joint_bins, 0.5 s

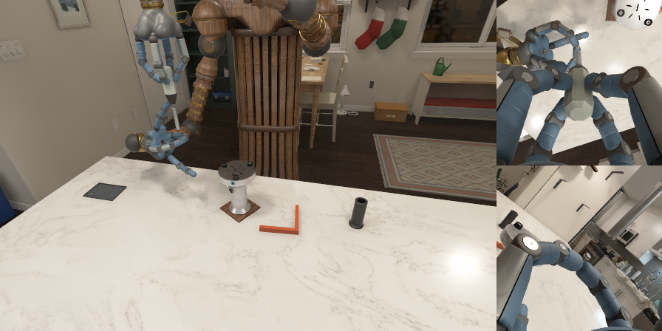R joints 86 19 -72 106 118 -74 18, 621 -212 1028, 34 91 23, 94 -35 1, 0, tips 0 -8 162, 131 0 168, 0 8 162, -131 0 168. L joints -5 110 -82 70 106 -104 -1, 624 -216 1249, 0 1 -100, -20 98 1, 27, tips 0 22 178, 24 0 177, -1 -24 178, -23 1 177. Torso joints 292. Base. Camera 1384 189 1434, -83 -18 -53, -19 98 -5

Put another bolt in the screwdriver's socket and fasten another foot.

128 128 128 127 128 127 127 0 128 128 128 128 128 128 128 128 128 128 128 128 129 124 124 133 126 133 135 16 128 128 128 128 128 128 128 128 128 128 128 128 129 128 128 128
